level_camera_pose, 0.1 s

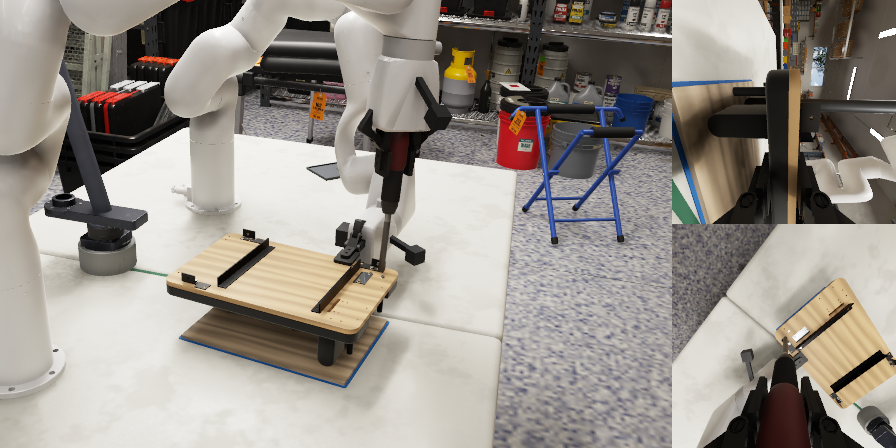R 107 331 1001, -3 100 -8, -89 -6 -45, 34. L 46 525 1025, -38 4 -92, -2 -100 -3, 23. Camera 610, 2 40 91, 100 -5 0
R527583500497600492411494455034 L512631506462504408498400497023

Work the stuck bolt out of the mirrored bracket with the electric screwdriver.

R527583501499600494411496454000 L511632506462505408498400495000
